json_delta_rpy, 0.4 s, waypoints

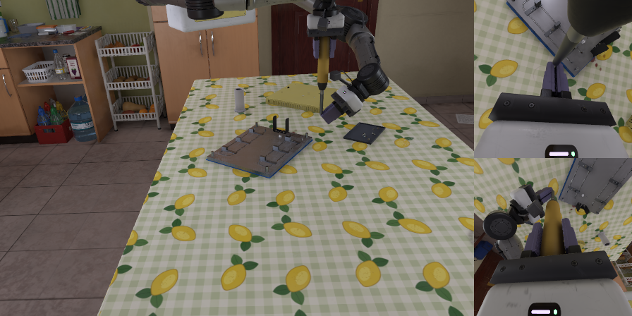R 556 101 313, 0 0 -100, -52 -85 0, 31. L 564 119 114, -29 -72 -63, -93 37 0, 2. Base. Camera 1434 -613 571, -80 38 -47, 46 89 -6

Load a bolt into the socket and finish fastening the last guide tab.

{"right": {"position": {"x": 0.3, "y": 0.7, "z": 1.0}, "rotation": {"roll": 0.0, "pitch": -0.2, "yaw": -26.5}, "grip": 0.00}, "left": {"position": {"x": 0.1, "y": 0.1, "z": 0.3}, "grip": 0.00}}
